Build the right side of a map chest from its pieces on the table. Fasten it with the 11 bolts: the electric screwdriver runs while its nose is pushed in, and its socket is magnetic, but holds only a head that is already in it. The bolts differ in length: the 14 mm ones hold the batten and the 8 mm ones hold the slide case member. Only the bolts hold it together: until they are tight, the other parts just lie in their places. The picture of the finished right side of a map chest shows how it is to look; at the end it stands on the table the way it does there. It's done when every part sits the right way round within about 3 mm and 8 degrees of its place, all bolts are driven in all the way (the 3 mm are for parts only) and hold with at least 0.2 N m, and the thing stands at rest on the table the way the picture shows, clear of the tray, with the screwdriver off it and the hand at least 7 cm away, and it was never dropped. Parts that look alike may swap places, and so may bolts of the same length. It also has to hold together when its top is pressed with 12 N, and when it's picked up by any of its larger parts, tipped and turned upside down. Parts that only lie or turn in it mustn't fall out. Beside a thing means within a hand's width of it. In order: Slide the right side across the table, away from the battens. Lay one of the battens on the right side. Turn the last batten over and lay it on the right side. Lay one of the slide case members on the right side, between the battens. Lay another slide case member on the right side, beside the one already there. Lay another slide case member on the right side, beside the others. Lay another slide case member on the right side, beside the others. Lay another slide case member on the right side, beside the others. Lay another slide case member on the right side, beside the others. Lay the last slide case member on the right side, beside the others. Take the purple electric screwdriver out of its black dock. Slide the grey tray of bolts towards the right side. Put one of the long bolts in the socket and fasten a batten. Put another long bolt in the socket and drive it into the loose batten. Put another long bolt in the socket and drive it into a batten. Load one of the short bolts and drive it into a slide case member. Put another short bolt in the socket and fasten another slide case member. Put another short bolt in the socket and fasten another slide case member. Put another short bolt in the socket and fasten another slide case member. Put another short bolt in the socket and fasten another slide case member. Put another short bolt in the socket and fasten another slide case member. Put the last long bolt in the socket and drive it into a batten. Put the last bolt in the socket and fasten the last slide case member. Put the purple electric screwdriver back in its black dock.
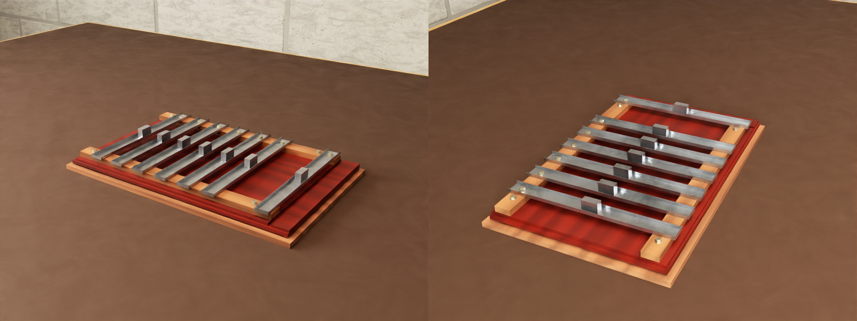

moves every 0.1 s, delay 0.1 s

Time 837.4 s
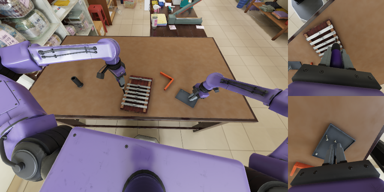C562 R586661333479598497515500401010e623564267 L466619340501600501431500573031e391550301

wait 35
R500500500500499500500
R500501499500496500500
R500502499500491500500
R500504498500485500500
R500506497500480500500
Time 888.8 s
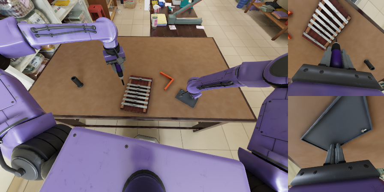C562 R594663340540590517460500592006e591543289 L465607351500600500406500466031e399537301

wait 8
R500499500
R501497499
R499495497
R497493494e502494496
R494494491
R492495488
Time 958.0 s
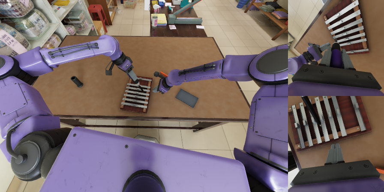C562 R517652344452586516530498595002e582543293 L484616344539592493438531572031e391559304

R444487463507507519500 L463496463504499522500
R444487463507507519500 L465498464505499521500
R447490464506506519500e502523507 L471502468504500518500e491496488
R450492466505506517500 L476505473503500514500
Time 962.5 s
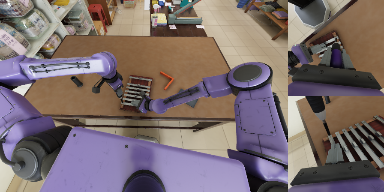C562 R481652321426557536544500590002e581561298 L463622324501600502431500573031e384556295

R500505500
L500502499
hold
hold
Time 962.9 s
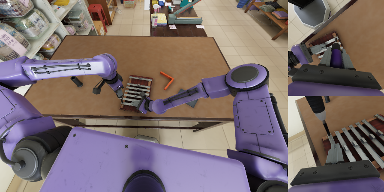C562 R481653321426557536544500590002e581563298 L463623323501600502431500572031e384557295

L500499500
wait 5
R501501500 L500500500
R501502499 L500502499
L501504499
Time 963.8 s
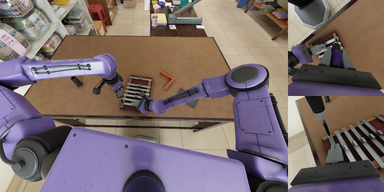C562 R481653321426557536544500590002e581563298 L463624324501600502431500573031e384557295

R500503499 L500504499
L500504500
hold
L499504500
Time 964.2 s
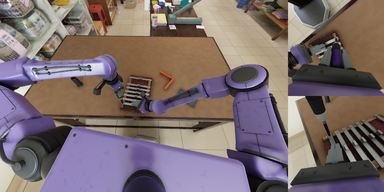C562 R481653321426557536544500590002e581563298 L463624324501600502431499573031e384557295

L499504500
hold
hold
hold
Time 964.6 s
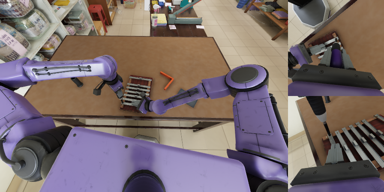C562 R481653321426557536544500590002e581563298 L463625324502600503431499573031e383557295

hold
hold
hold
hold
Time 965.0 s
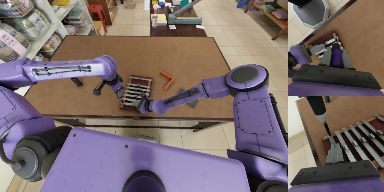C562 R481653321426557536544500590002e581563298 L463625324502600503431499573031e383558295

hold
hold
L499504499
hold
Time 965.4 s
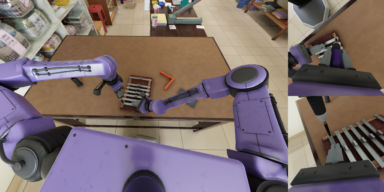C562 R481653321426557536544500590002e581563298 L463625324502600503431499573031e383558295

L499503500
L499503500
L500503500
L500504499
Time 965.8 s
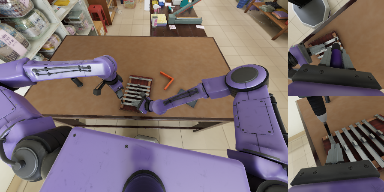C562 R481653321426557536544500590002e581563298 L463625324502600503431499573031e383558295

hold
hold
hold
hold
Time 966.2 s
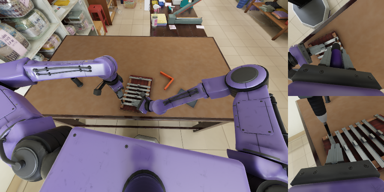C562 R481653321426557536544500590002e581563298 L463625324501600503431499572031e384557295

hold
hold
hold
hold
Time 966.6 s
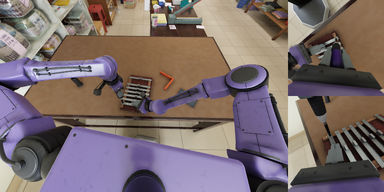C562 R481653321426557536544500590002e581563298 L463625324501600503431499572031e384558295

L500504499
L500505500
hold
L499505500
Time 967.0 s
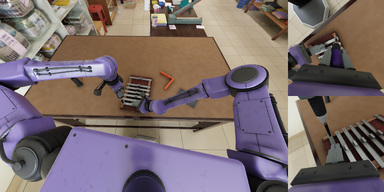C562 R481653321426557536544500590002e581563298 L463626324501600503431499572031e384557295

hold
L499504499
hold
hold
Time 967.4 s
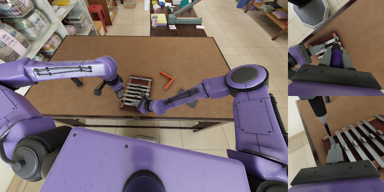C562 R481653321426557536544500590002e581563298 L463626324501600503431499573031e384558296

hold
hold
L499505500
hold
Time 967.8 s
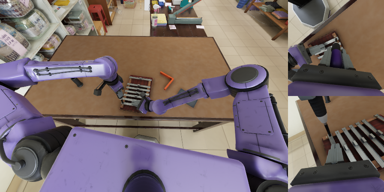C562 R481653321426557536544500590002e581563298 L463626324501600503431499572031e384558295

hold
L500504499
hold
hold
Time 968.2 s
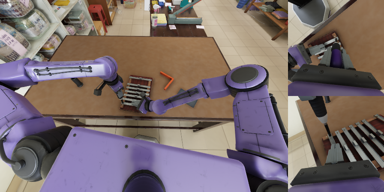C562 R481653321426557536544500590002e581563298 L463626324501600503431499572031e384558296

hold
hold
hold
hold
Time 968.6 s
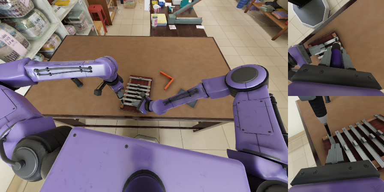C562 R481653321426557536544500590002e581563298 L463626324501600503431499572031e384558296

hold
hold
hold
hold
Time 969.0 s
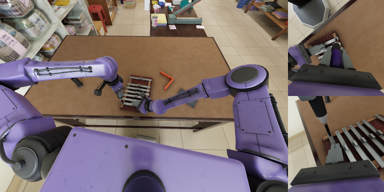C562 R481653321426557536544500590002e581563298 L463626324501600503431499572031e384558296

hold
L499502500
R501504500 L500500500
L500499499
L500498499
L499496499
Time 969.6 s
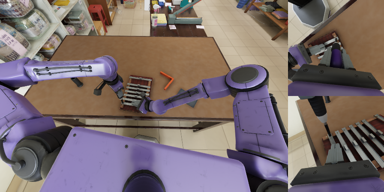C562 R481653321426557536544500590002e582563298 L463625324501600502431499572031e384557296

L499494499
R500504500 L499491499
L499489499
L500492500
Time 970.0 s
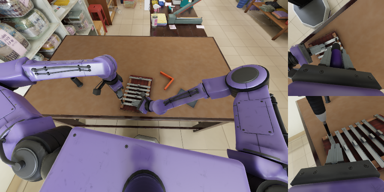C562 R481653321426557536544500590002e582563298 L463624323501600502431500573031e384557295

hold
L500498501
hold
hold
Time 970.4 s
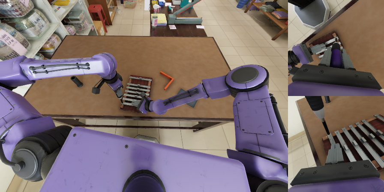C562 R481653321426557536544500590002e582563298 L463622323501600502431500573031e384556295

hold
hold
hold
hold
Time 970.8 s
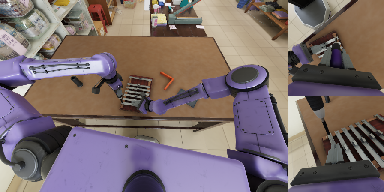C562 R481653321426557536544500590002e582563298 L463622323501600502431500573031e384556295

hold
hold
hold
hold
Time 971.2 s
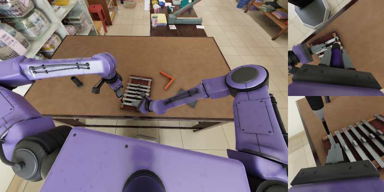C562 R481653321426557536544500590002e582563298 L463622323501600502431500573031e384556295

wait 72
L500498501
R500500500 L499495501
R500495500 L497491503
R502487500 L493486507500498500500
R506479501500499497500 L486481512500496500500e493503491
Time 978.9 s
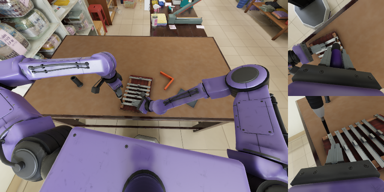C562 R481653321426557536544500590002e582563298 L463621324501600502431500573031e383556294

R517476502500498494500 L477477521500493500500
R528477503501496490500 L469476529500489500500
R542481504501494486500 L461478537500485500500
R553485506502491482538 L455482542500481500500
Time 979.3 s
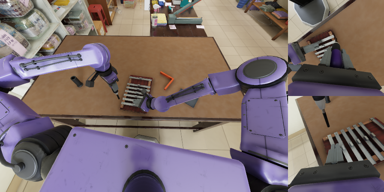C562 R485646321429561535542498591002e583552296 L457615329501600502427500568031e381557291

R562487507501490479500 L451485544501479500500
R567488509501489478500 L449487545501478501500
R569489509500488477500 L449488545501478501500
R571489509500487477500 L450488545500478501500
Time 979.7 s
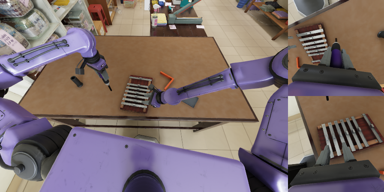C562 R503642323439574529531488594040e586536287 L442609343501600502414500550031e378558286

R571490508499486477500 L449488545500478501500
R571490508499486477500 L449488546500478500500e505498507
R571491506498485478500e504479478 L449487546501478501500
R571492505497485478500 L450487546501478501500
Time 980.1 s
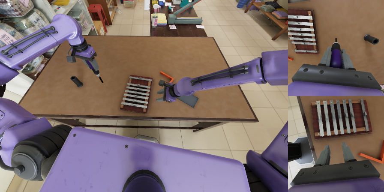C562 R526638326456587522513482598040e588524278 L425606358500600501404500528031e379557287

R572492505496485478500e506487485 L451485546501478501500
R572492504495485478500 L453486544501478501500
R571490504494484479500 L457487540501480501500
R569489504494484480500 L462489533501483501500e517495520
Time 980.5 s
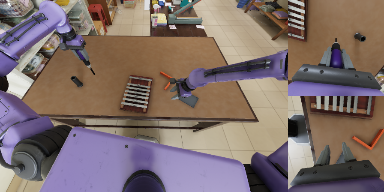C562 R548636327474596513493485599040e590520272 L409602373500600501400500504031e383554292

R564490504494485482500 L470492525501487501500
R556491505494488484500 L479494517501491500500
R543493504495491488500 L488496509
R531495502496493492500 L495497504
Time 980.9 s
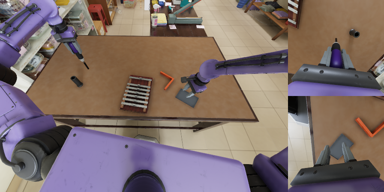C562 R569632329492600504475494597040e591518270 L398599382499600502401499487031e388553298

R517497501498496495500
R509499500
hold
hold
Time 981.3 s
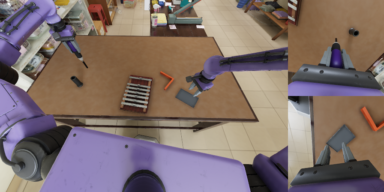C562 R577631329500600500469500595040e591518270 L397598383499600502401500485031e388552299

hold
hold
B500500502
R496500502500499500500 L495499496500499500500 B500500513
R488500508500497500500 L484499489500497500500 B500500530
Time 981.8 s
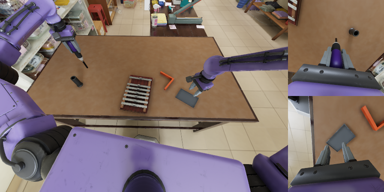C562 R577631329500600500469500595040e590518270 L397598383499600502401500485031e388552299

R477499515500494500500e493506513 L468499479500494500500 B500500545
R472499517500493500500 L460500474500493500500 B500500547
R478498512 L469500479 B500500537
R497500501500499500500 L495499495500499500500 B500500518
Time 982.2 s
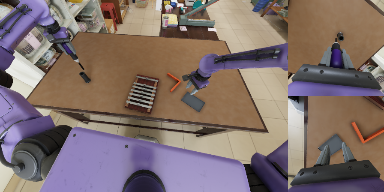C562 R572631333500600500464500593040e588520273 L389599378499600502402499480031e384554293

R517501490500504500500 L524497513500504501500
R528502484500506501500 L540496523500506501500
R526501485500506501500 L537497522500506501500
R515500490 L522499514500504500500
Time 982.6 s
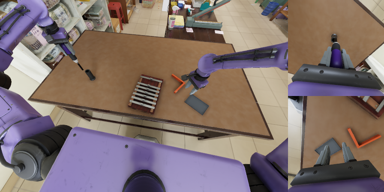C562 R573631332500600500466500594040e589519273 L391599379499600502402499482031e385553295

R505498494 L509500507
R501499497
L501498500
hold
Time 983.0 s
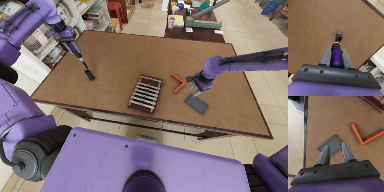C562 R577631330500600500469500595040e591518270 L397599383499600502401499485031e389552299

L501498499
hold
hold
L500499500
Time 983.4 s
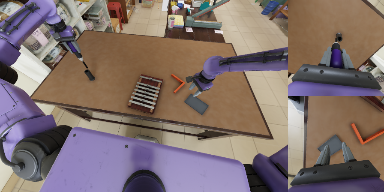C562 R577631329500600500469500595040e591518270 L397599383499600502401499485031e388552299

hold
hold
hold
hold
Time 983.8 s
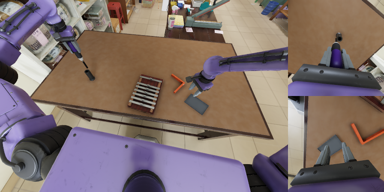C562 R577631329500600500469500595040e591518270 L397599383499600502401499485031e388552299

L500499499
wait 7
L499499500
L496500500
L493503501
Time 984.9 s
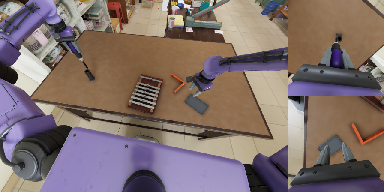C562 R577631329500600500469500595040e591518270 L397599383499600502401499485031e388552299

L489507501
L487513502
L486520503
L488527503
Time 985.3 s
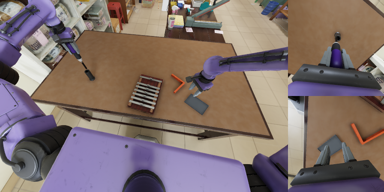C562 R577631329500600500469500595040e591518270 L393602384499600502401499485031e388553299

L492534503
L496539501
L499540500
L500538498
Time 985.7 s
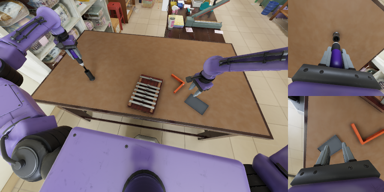C562 R577631329500600500469500595040e591518270 L391613384499600502401499485031e388556299

L500533498
L500527498e497511499
L501521498
L501516498
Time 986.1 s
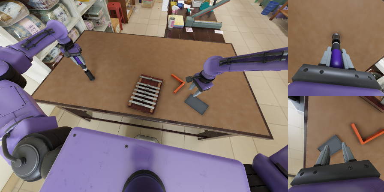C562 R577631329500600500469500595040e591519270 L390624384499600502401499485031e387560300

L501512499
L500509500
L500506500
hold
